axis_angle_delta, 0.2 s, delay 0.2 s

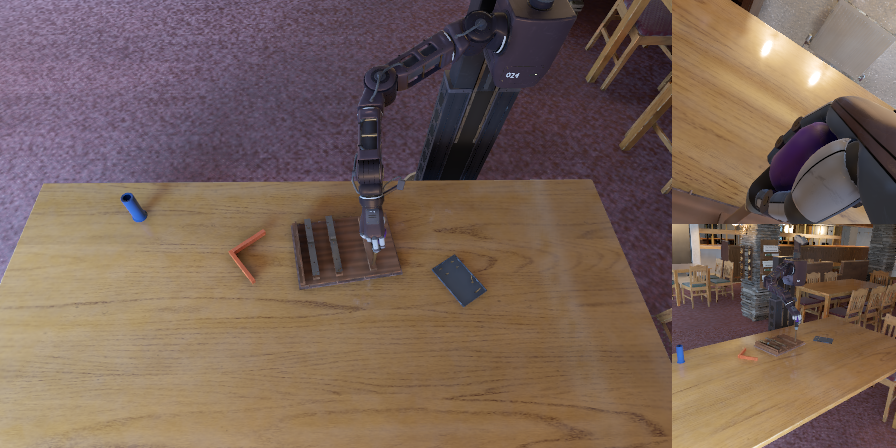R 563 -449 186, 3 18 -98, 99 -11 1, 21, tips 13 22 104, 20 54 105, 5 58 105, -9 36 47, -18 35 42. Base. Camera 1117 -612 1180, -52 4 -85, 4 100 2

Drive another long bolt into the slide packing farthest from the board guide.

position: 0.0 0.0 0.1; gripper: 0.6; thumb: 0.0 1.5 -0.4; index: -0.1 -0.5 -0.1; middle: 0.0 -0.9 -0.3; ring: 0.0 0.0 0.0; little: 0.0 0.0 0.1
base: 0.0 0.0 0.0
